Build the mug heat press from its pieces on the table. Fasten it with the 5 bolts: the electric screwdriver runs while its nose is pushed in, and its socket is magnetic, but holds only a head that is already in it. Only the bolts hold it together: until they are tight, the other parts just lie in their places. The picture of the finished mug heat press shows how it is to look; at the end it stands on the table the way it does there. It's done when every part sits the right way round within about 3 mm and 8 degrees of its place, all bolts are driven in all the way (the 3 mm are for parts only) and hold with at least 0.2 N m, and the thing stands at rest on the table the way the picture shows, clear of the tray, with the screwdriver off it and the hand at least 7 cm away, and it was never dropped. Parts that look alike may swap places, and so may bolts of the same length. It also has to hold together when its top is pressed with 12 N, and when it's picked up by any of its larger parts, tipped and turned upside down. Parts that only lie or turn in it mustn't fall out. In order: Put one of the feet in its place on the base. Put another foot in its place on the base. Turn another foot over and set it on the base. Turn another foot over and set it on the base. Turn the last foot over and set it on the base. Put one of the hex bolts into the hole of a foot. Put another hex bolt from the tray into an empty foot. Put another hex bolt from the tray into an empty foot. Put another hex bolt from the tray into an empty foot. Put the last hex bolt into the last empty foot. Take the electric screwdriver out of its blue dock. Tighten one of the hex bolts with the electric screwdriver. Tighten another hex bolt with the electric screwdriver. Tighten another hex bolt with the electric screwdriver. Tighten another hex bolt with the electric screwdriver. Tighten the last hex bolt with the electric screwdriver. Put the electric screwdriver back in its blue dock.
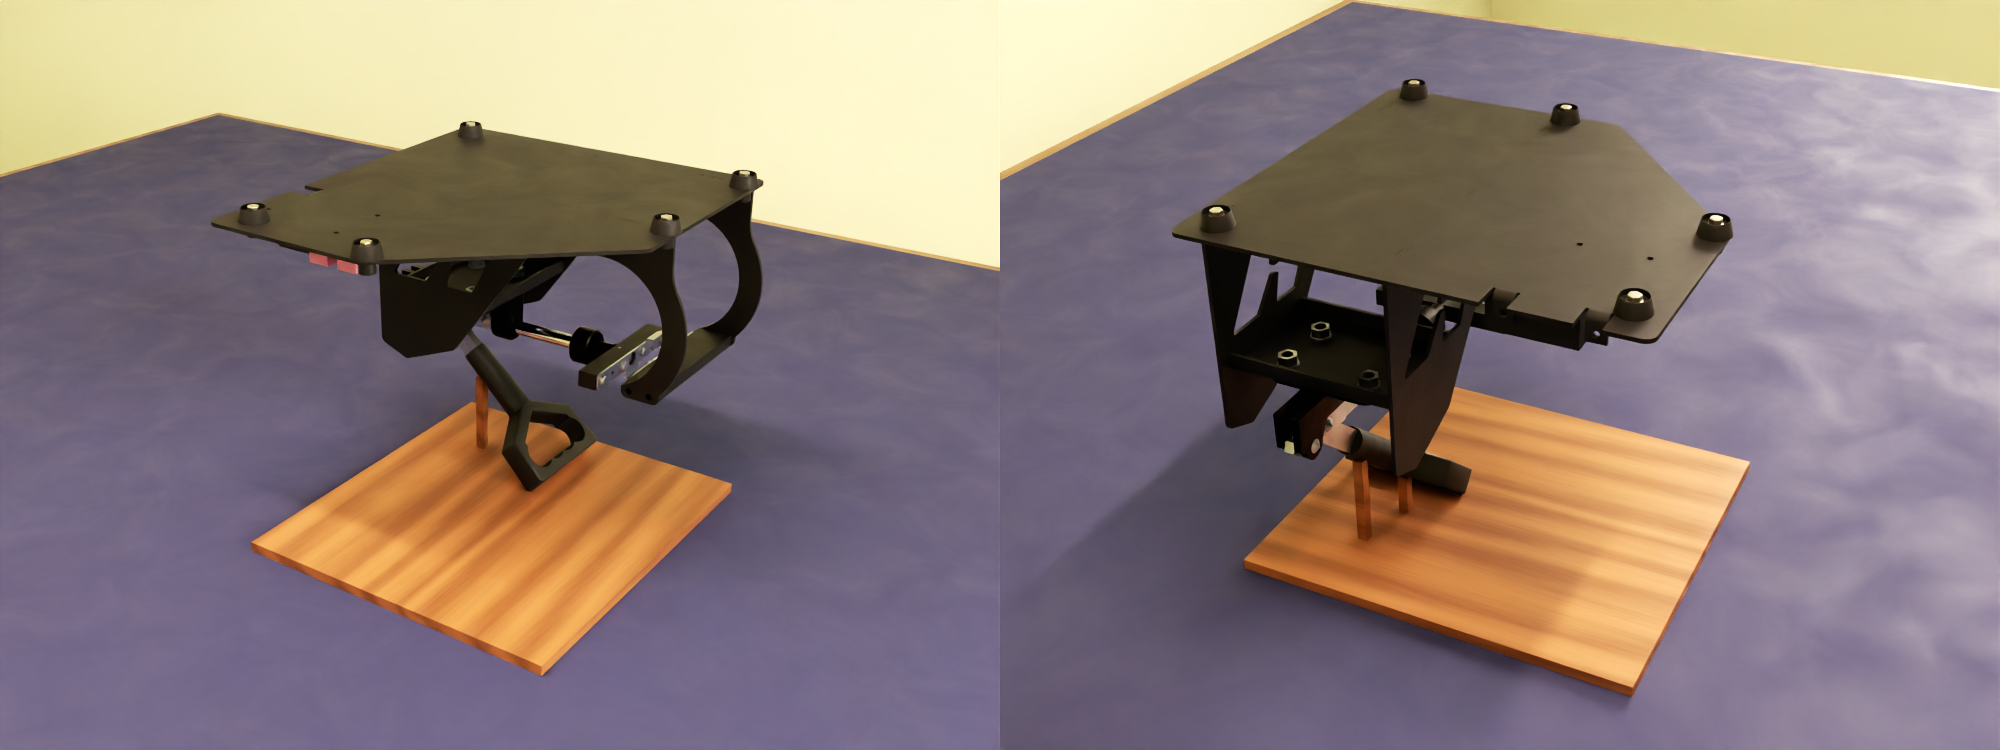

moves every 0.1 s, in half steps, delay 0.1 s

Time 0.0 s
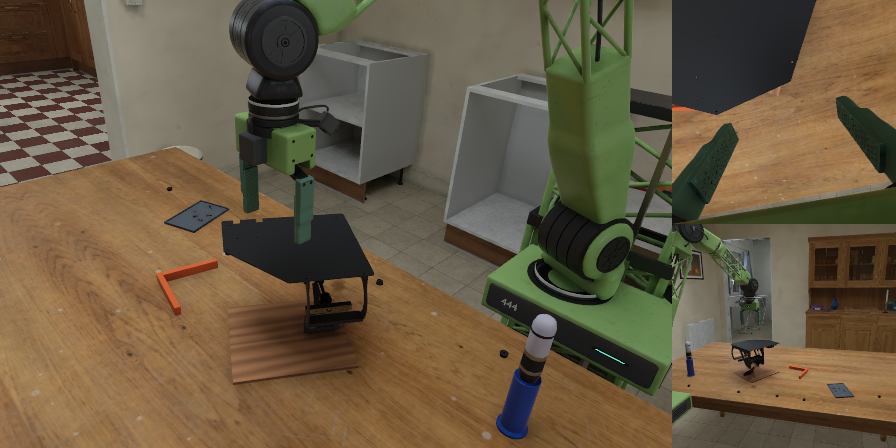C529 R484587404499600499571500429104e573462444

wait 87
R500494500
R500480500e500480500
R500464500e497462499
R500454500e497450499
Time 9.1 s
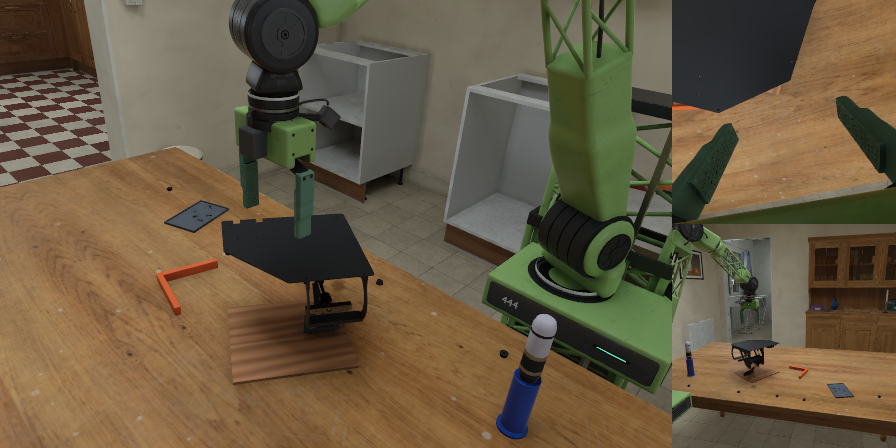C529 R484583404499600499571500429104e573458444

R500448500e497444499
R500440500e497436499
R500436500e497430499
R500438500e492424496
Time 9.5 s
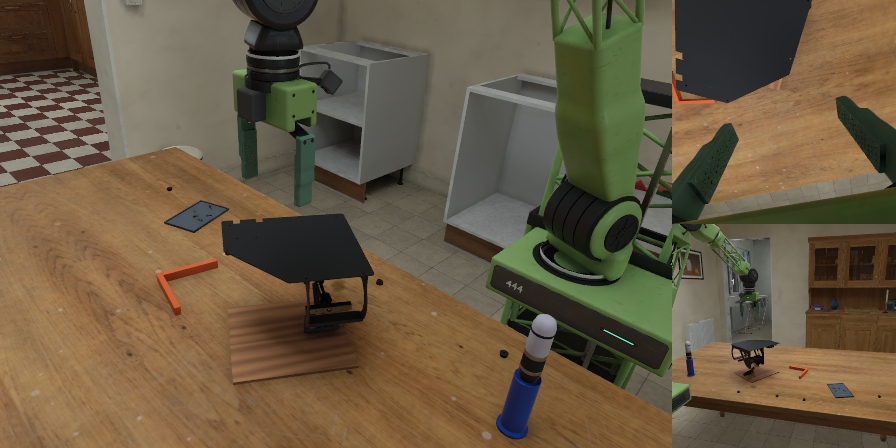C529 R483570404499600499571500429104e575448444

R500444500e490424495
R500454500e487426494
R500464500e485434493
R500478500e485448495
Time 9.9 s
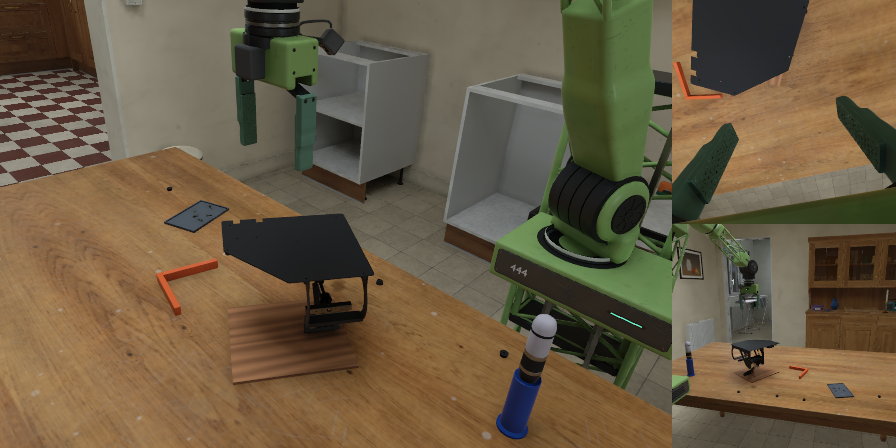C529 R483560404499600499571500429104e575440444

Re487466494
hold
R500500500
hold
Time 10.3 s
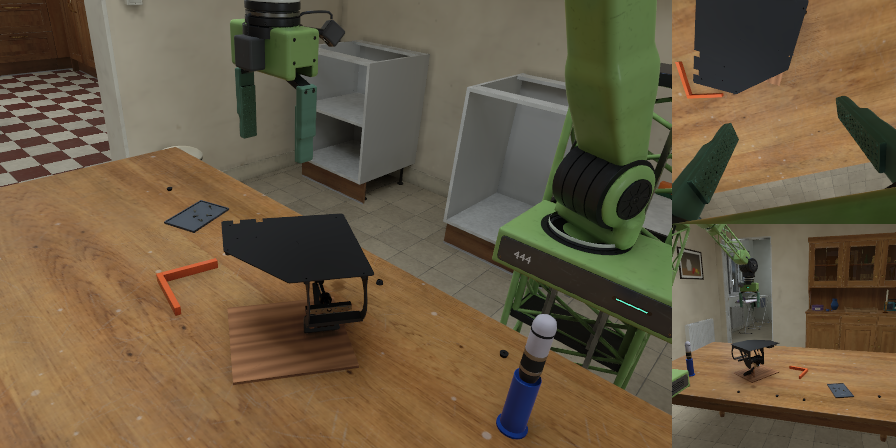C529 R484559404499600499571500429104e573433443

hold
hold
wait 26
B500503495
B500509487
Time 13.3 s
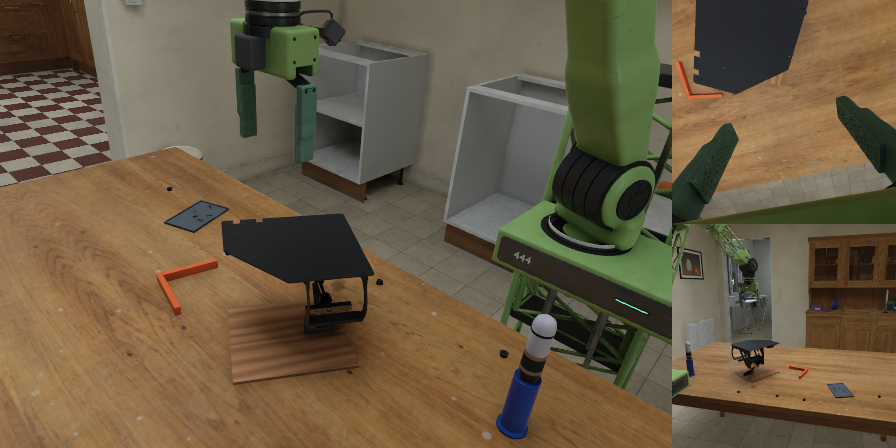C529 R483558405499600499570500429104e573433444

B500516477
B499523468
B498529460
B498535452
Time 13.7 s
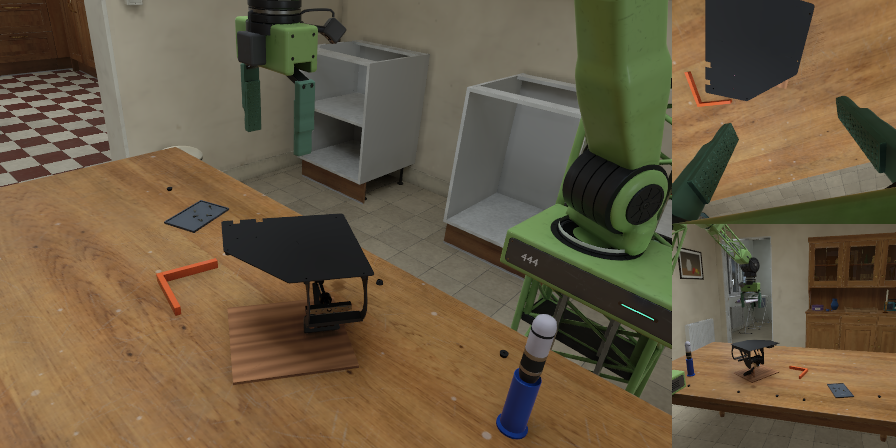C529 R484558412499600499565500424104e575433444

B496540445
B493546438
B491550432
B487554427
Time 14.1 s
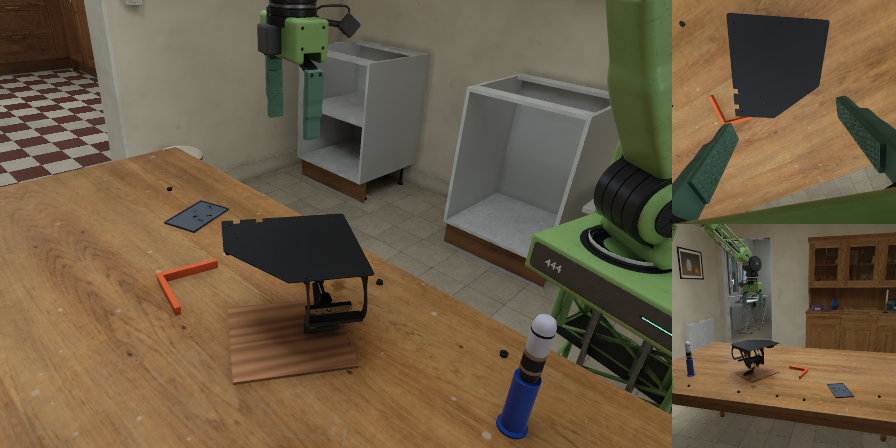C529 R490558431499600499548500412104e587433444

B483556424
B479558422
B475558420
B471556419
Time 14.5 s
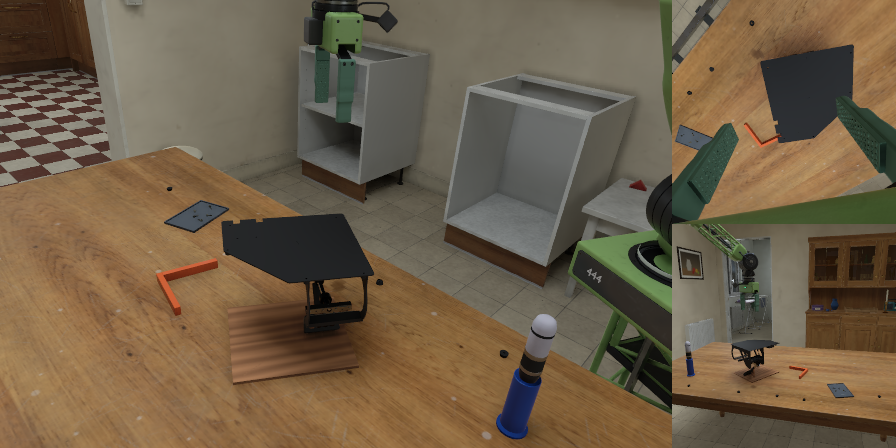C529 R504558452499600499529500404104e599433444

B468554420
B467551423
B465546426
B464540429
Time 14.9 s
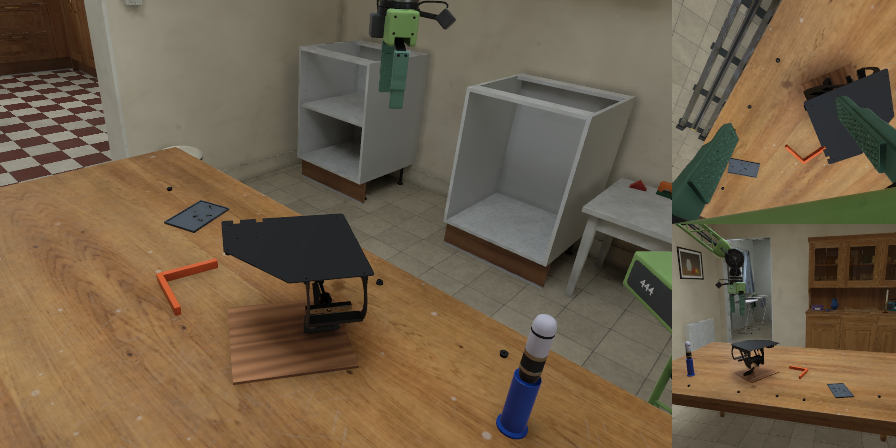C529 R535558477499600500503500400104e627433444

B466535434
B468530440
B471525447
B474520454
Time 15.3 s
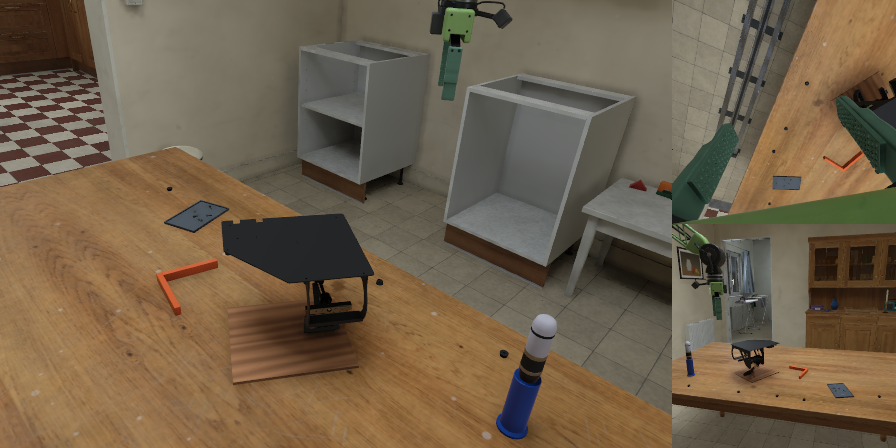C529 R559558493499600500486500401104e642433444

B478515462
B483511471
B489507480
B494504490
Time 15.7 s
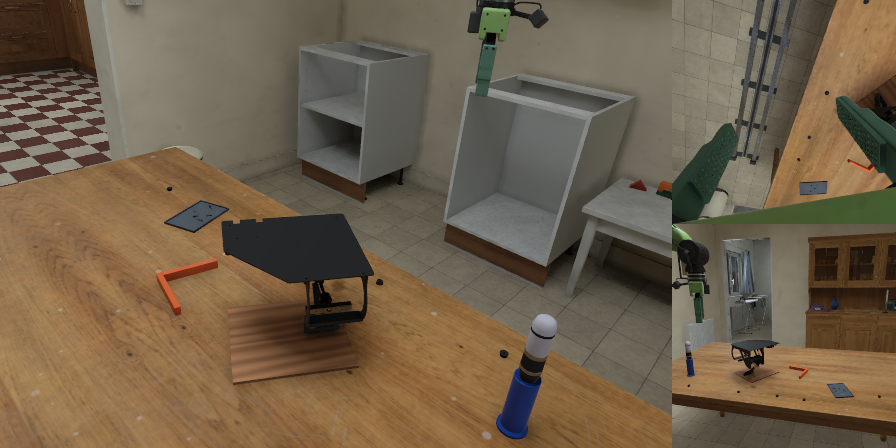C529 R578558502499600500475500403104e657433444

hold
hold
hold
hold
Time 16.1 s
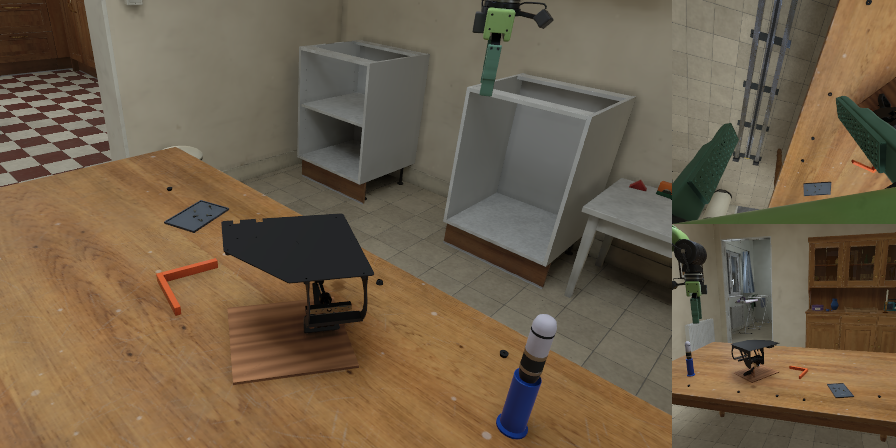C529 R578558502499600500474500403104e657433444

hold
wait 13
R497504499500498500460
R495512498500496500460
R487528494500492500460
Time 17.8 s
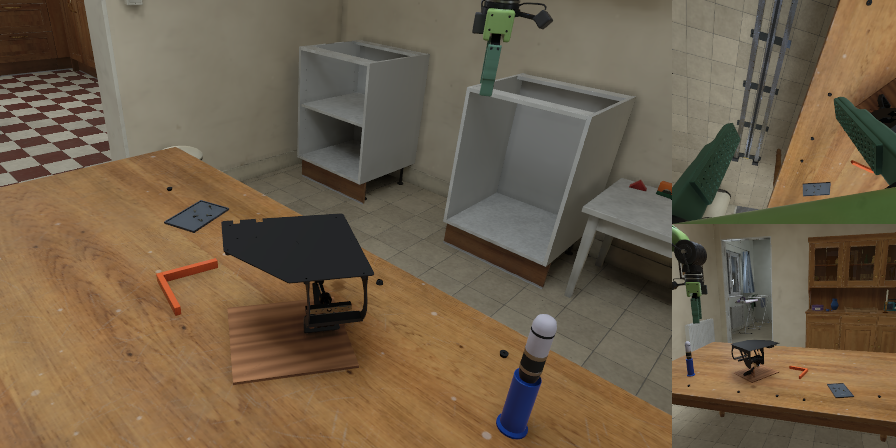C529 R578559502499600500475500403092e657433444

R476550487500482500460
R467570480500476500460
R462582478500472500467
R459588477500472500500
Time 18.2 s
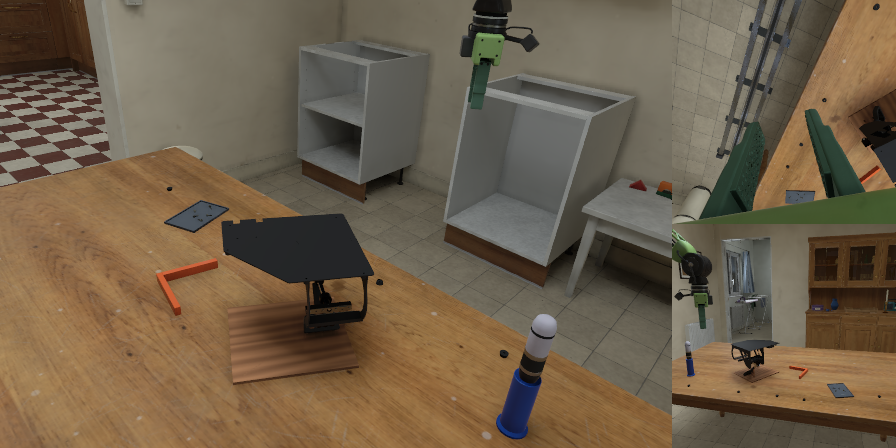C529 R573571499499600500489500401034e650436446

R458592477500472500500
R457592475500474500500
R457590475500474500500
R457592475500474500500
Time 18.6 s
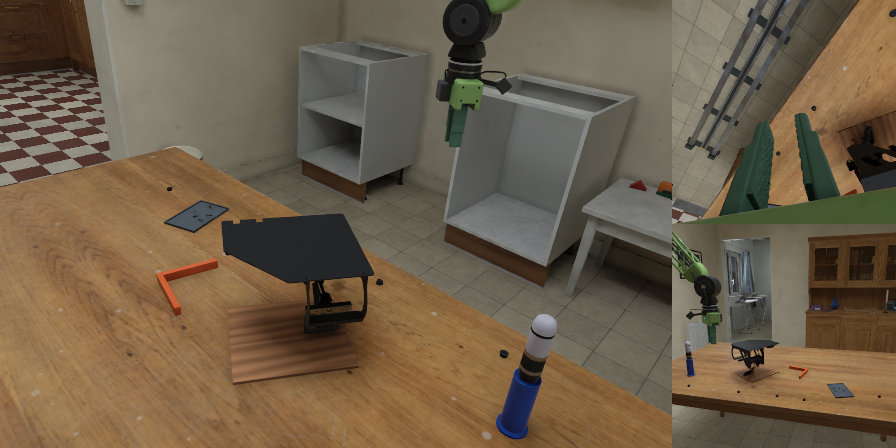C529 R562594493499600500513500401023e631447452

R459592475498472501500
R459592475498472501500
R459590475501474502500
R459592475501474502500
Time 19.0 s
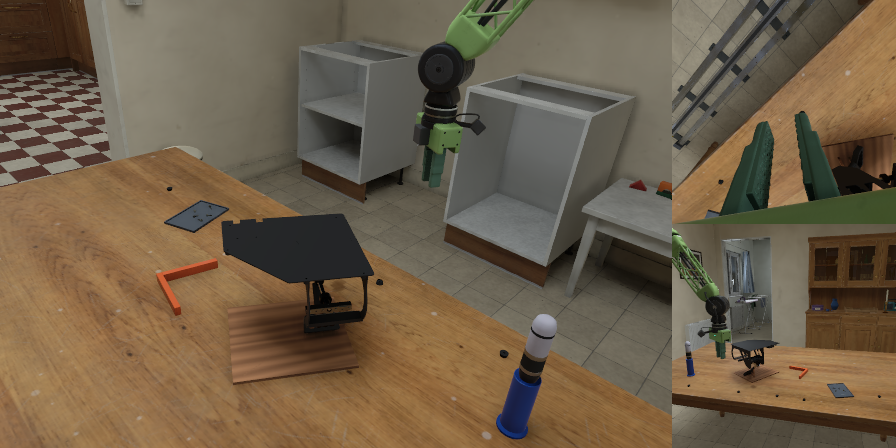C529 R553614487499600499533499406023e614458455

R459592477500474500500
R458590477500474500500
R457590475501474502500
R456590473501474502500
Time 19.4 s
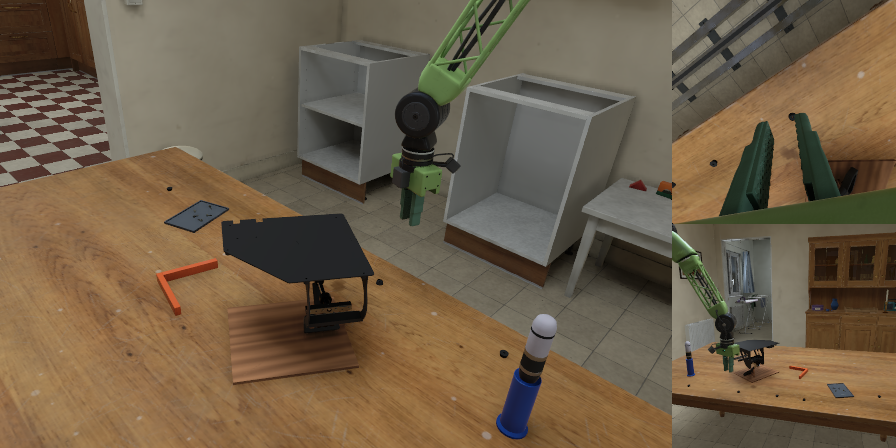C529 R544634482500600499551499414023e598472457

R457592475501472502500
R459588477501470502500
R468576482501476502500
R478564487501482502500
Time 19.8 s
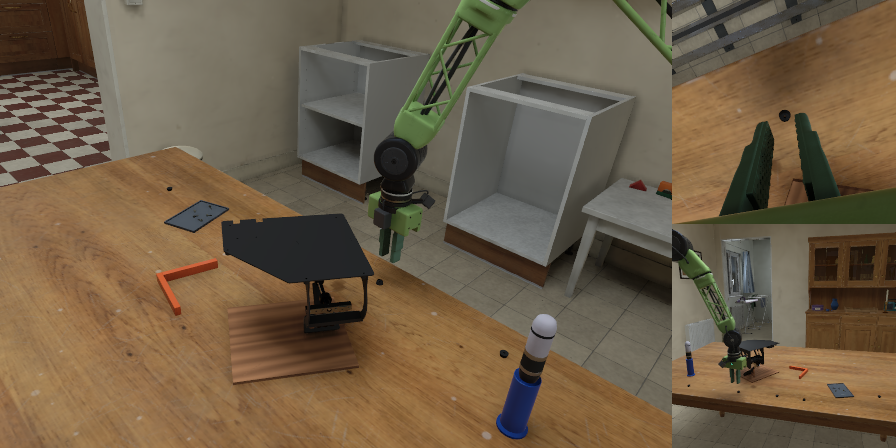C529 R535653477499600499568500426023e584487457

R488546491501490502500
R492530496500496500500
R497518499500498500500
R500510500
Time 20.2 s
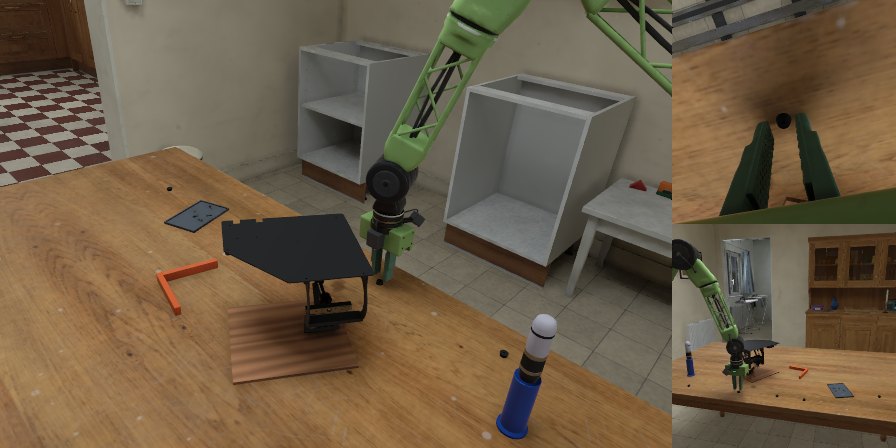C529 R533661476499600499571500430023e580492457

hold
hold
hold
R500500500
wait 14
R500502500
R497508499
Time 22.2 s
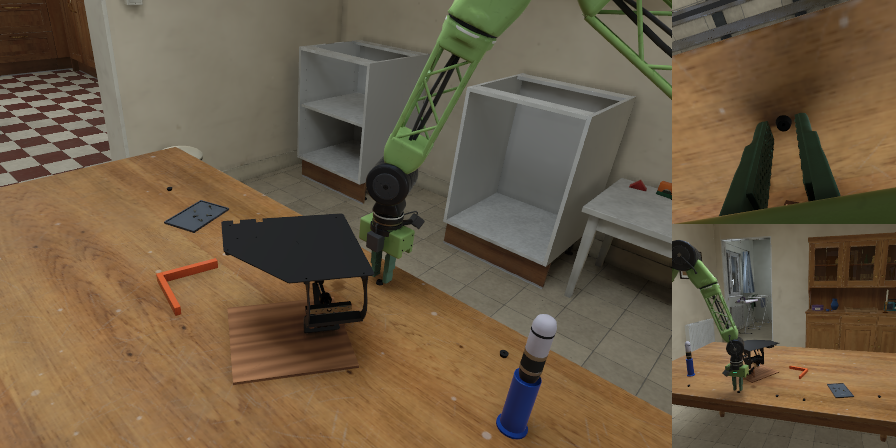C529 R533662476499600499571500430023e579493457

R497514499
R497516499
R500512500
R500508500
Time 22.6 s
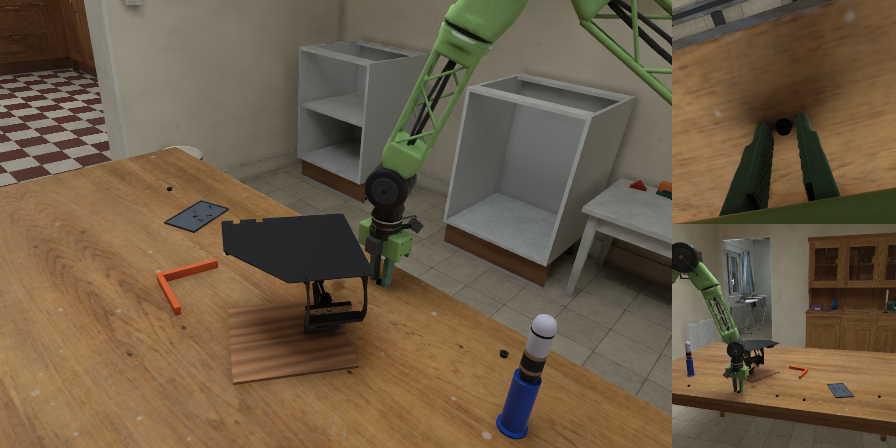C529 R533665476499600499571500430023e577496458

R500502500
hold
R500500500500500500488
R500500500
hold
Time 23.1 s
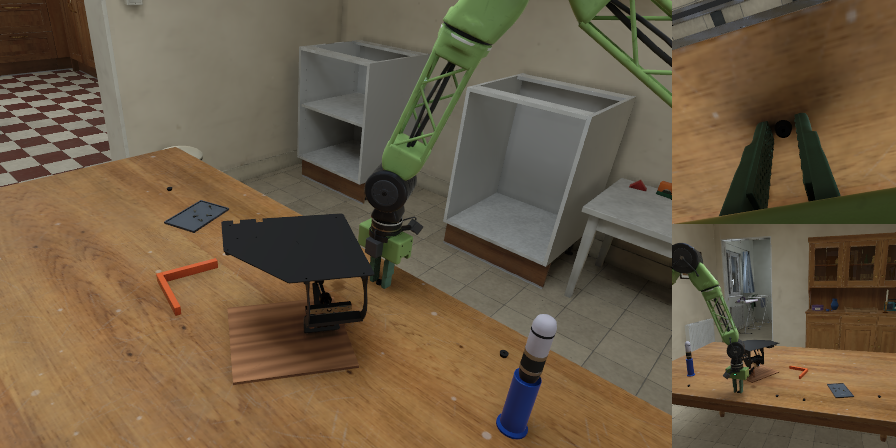C529 R533665476499600499571500430023e577496458

hold
hold
R500500500500500500495
hold
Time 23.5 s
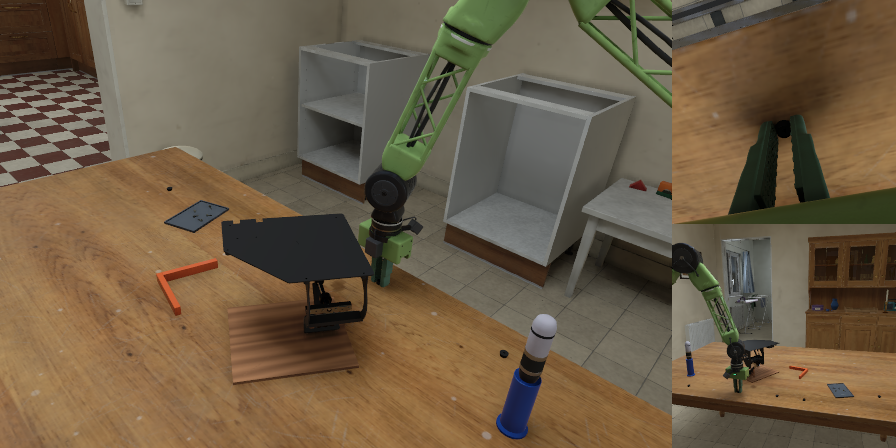C529 R533665476499600499571500430014e577496458

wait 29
R500492500
R499480498500498500500
R500460489501494497500
R503440480504490492500
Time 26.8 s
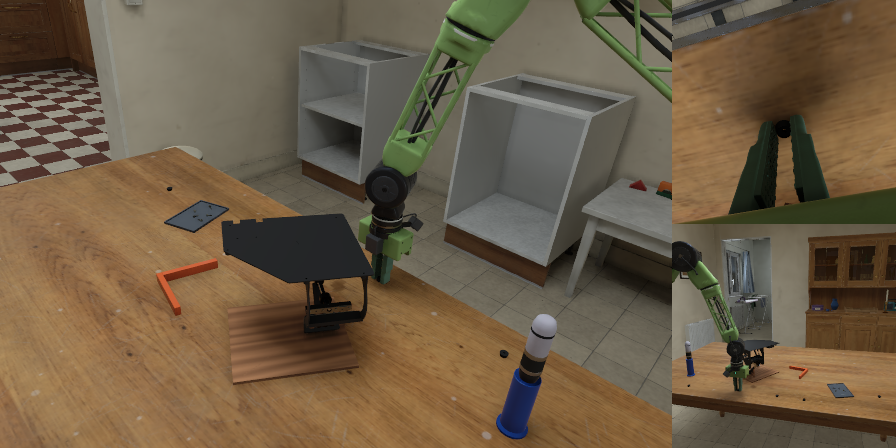C529 R533662476499600499572500431014e578494457

R503422469505484490500
R500412460507478489500
R495416453506472493500
R492426450506468500500
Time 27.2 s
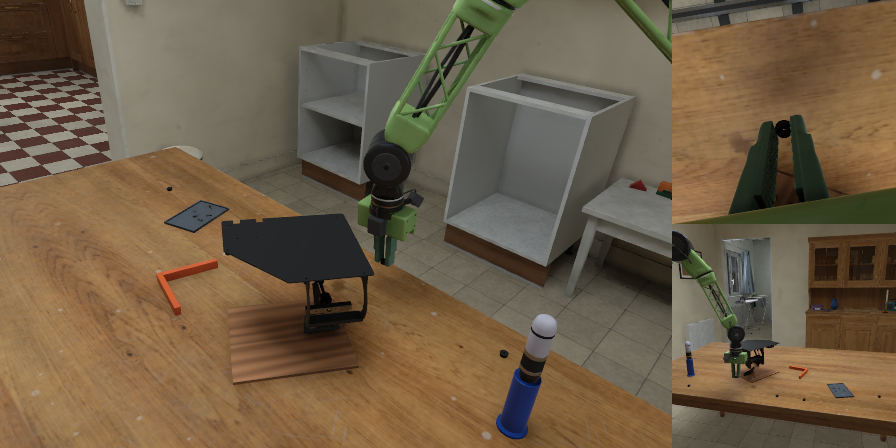C529 R533642467505600504583498444014e586480445

R491444452503468508500
R489464453499468515500
R487478454495470521500
R486486450496474523500
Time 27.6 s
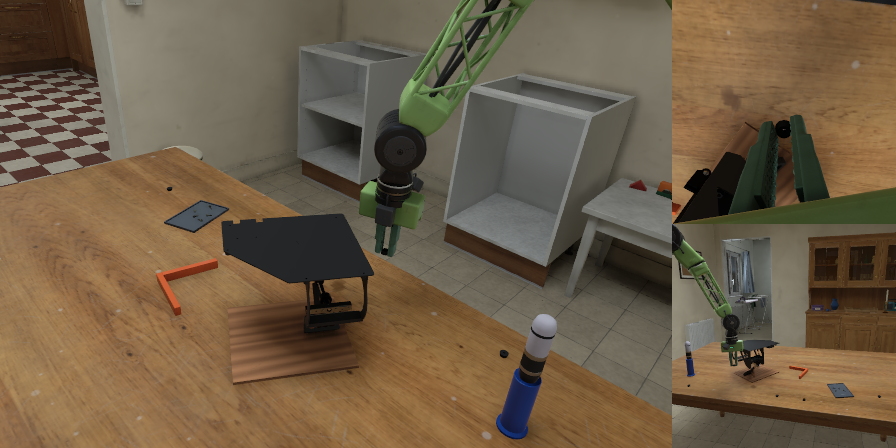C529 R531634458496600506593506463014e591472438

R490472444496482518500
R499454434497492510500
R507434433499504496500
R511426438502518482500
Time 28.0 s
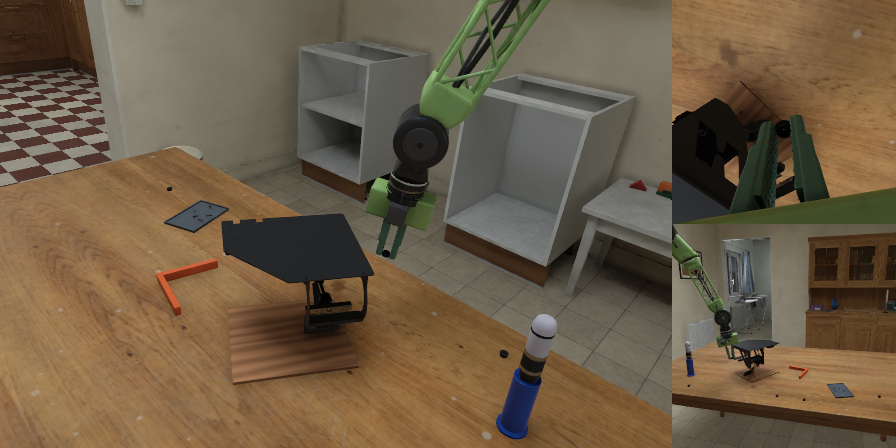C529 R530624443487599503595514472014e599463427

R508426446504526477500
R501432451507528478500
R479448448505528483500
R452466439497528492500
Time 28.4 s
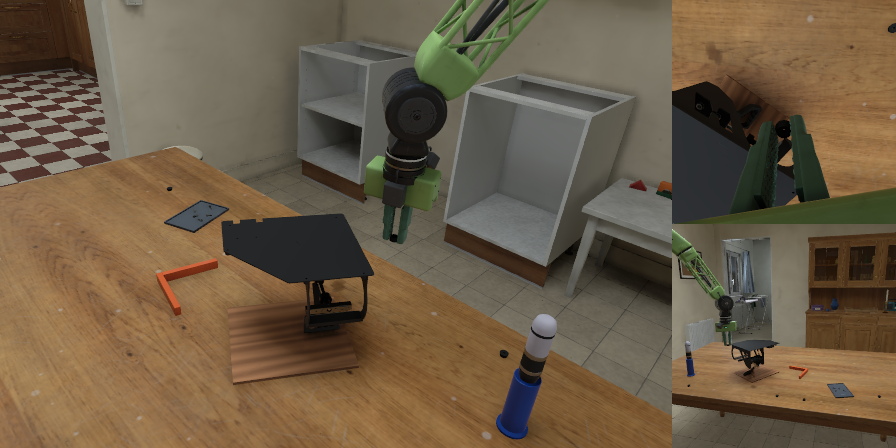C529 R529609431502600507589502454014e602458417

R429486434492524501500
R417500437488520507500
R410510441488518509500
R410512446492518507500
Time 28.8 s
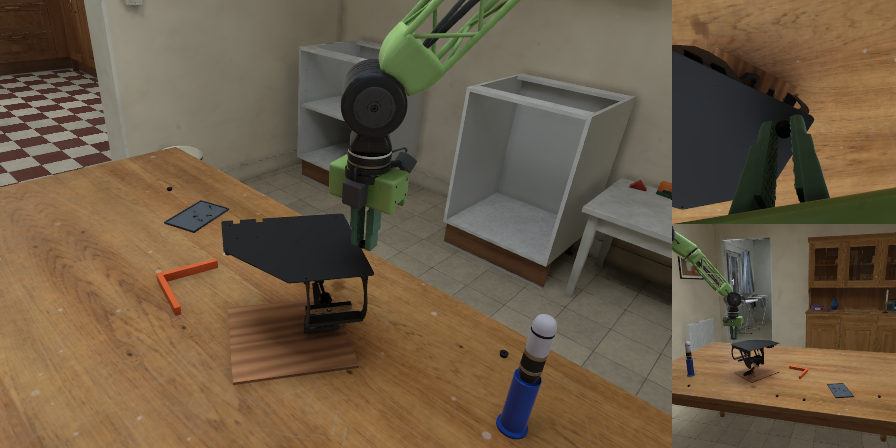C529 R512608417500600500580500440014e595464411

R418512451497516503500
R431516462499514503500
R452520473501510502500
R471520485501508502500
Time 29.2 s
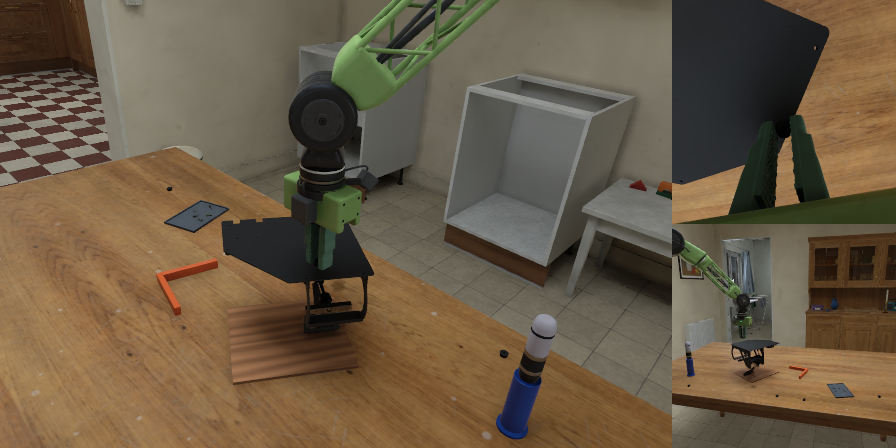C529 R497611408499600499573500432014e586473407

R484518491
R492514496
hold
R500502500
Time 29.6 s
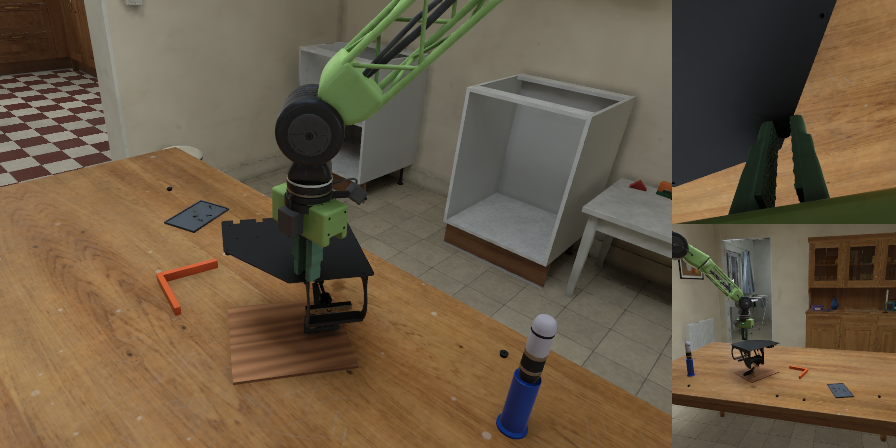C529 R495614407499600499572501430014e583476406

hold
hold
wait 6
R501502502
R501504502
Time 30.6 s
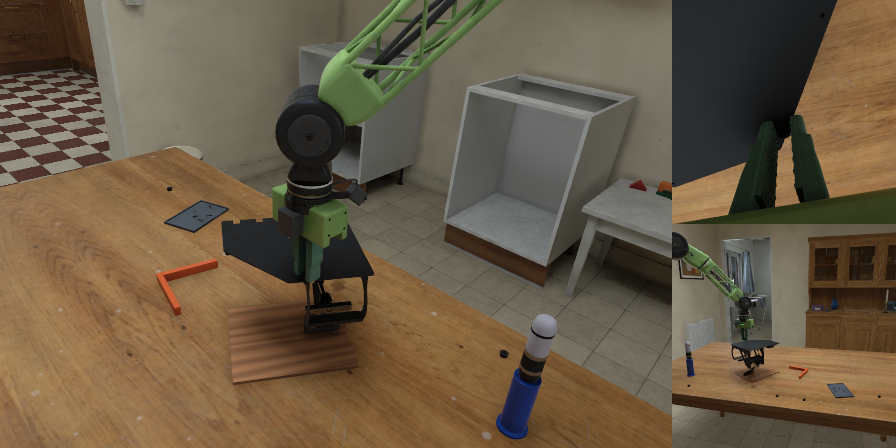C529 R495614407498600499572501430014e583476406

R500504500
R500504500500500500514
R500502500500500500508
hold
